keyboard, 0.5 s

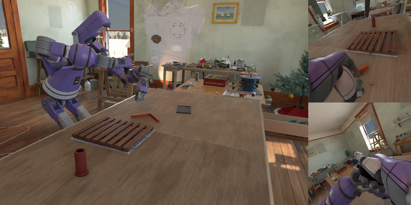R -161 180 1377, 11 44 89, 97 -24 -1, 0, tips 67 95 79, 21 34 77, 5 30 65, -11 29 63. L -107 398 1323, -32 94 -9, -29 -1 96, 0, tips 17 -36 106, 19 -58 108, 6 -43 74, -10 -41 66. Base. Camera 1237, 1 29 96, 100 -2 0

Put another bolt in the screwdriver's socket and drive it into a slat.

L> a3 f49 s15 k1 e8 l8
